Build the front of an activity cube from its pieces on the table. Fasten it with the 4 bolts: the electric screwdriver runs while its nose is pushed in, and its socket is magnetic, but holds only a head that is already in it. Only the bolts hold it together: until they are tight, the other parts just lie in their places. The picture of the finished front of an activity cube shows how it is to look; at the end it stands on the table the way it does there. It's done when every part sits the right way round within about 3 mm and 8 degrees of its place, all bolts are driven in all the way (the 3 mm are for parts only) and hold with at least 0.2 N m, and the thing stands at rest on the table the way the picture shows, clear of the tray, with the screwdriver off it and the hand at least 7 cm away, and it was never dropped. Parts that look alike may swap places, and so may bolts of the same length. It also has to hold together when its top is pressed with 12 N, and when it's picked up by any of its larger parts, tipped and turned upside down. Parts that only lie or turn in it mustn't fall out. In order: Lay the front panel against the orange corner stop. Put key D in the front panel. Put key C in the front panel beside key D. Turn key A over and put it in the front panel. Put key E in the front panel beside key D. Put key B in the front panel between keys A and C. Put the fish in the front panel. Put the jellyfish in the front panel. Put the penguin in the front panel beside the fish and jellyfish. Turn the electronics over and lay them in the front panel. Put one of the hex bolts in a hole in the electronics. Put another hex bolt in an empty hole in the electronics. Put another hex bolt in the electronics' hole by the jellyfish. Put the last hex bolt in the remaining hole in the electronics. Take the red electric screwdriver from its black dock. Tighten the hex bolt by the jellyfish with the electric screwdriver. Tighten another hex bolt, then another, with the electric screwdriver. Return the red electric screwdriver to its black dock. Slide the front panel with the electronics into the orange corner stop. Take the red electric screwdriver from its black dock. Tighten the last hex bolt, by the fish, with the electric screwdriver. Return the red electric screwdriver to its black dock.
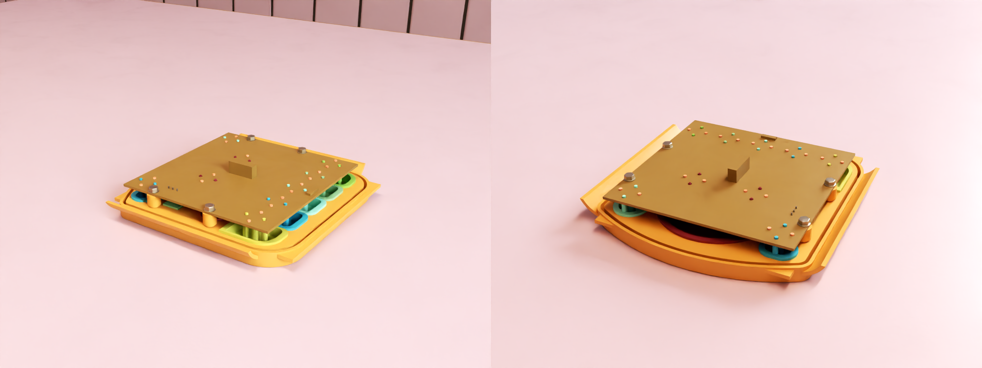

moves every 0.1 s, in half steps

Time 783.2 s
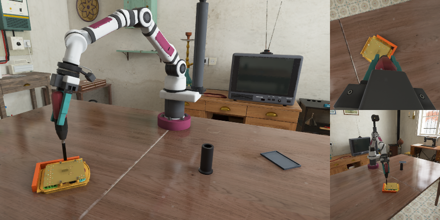C517 R418561409477594474425500566034

R481498498
R483500499
R487502499
R492502498500500500500
R496502500
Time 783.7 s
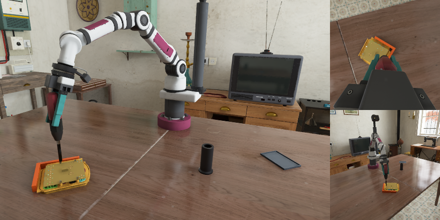C517 R414562408478594474425500566034

R499502502
hold
R500500500
hold
R500500500
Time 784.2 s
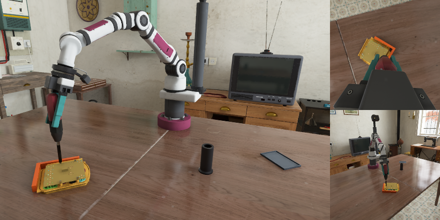C517 R414563408477594474425500566034

hold
hold
R499496502
hold
hold
